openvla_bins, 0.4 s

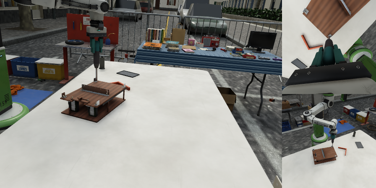R -239 -236 1252, -7 93 36, -82 15 -55, 32. Base. Camera 1266, 7 -93 -36

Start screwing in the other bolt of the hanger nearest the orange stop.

128 124 126 128 128 128 0 128 128 128
